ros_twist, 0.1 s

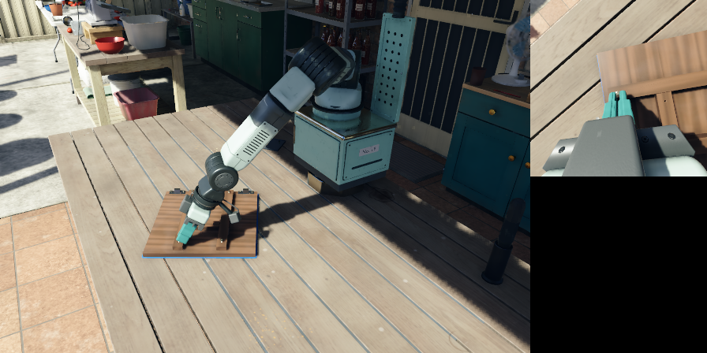R 573 88 44, 42 -25 -87, -50 -86 0, 6. Camera 830 963 729, -43 -75 -49, -87 50 0

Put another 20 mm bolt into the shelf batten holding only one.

twist: {linear: {x: 0.000, y: 0.001, z: -0.016}, angular: {x: 0.00, y: 0.00, z: 0.00}}
gripper: {position: 0.020}
